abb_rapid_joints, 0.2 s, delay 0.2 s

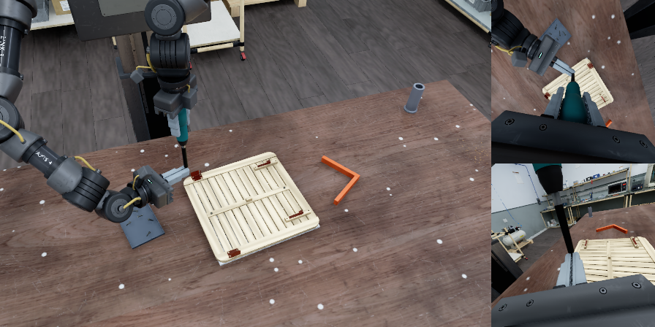R joints 58 22 -100 69 -24 55 -149, 435 1 155, -42 89 -18, 91 42 0, 2. L joints 113 -2 -118 109 -56 14 -114, 432 10 315, -1 -1 -100, -73 68 0, 34. Torso joints 855. Base. Camera 1189 -86 1007, -63 22 -74, 32 95 1
T_ROB_R: MoveAbsJ [57.5,22.1,-100.4,68.7,-24.2,55.0,-148.6], vmax, fine, tool0;
T_ROB_R: g_MoveTo 1.8;
T_ROB_L: MoveAbsJ [113.4,-1.8,-117.7,108.8,-55.7,14.0,-114.1], vmax, fine, tool0;
T_ROB_L: g_MoveTo 34.4;
Set_torso [855.0];
Set_base [0.0,0.0,0.0];

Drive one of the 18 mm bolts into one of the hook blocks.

T_ROB_R: MoveAbsJ [57.3,22.1,-100.4,68.6,-24.1,55.1,-148.7], vmax, fine, tool0;
T_ROB_R: g_MoveTo 15.8;
T_ROB_L: MoveAbsJ [113.6,-1.8,-117.5,108.8,-55.8,14.1,-114.0], vmax, fine, tool0;
T_ROB_L: g_MoveTo 0.4;
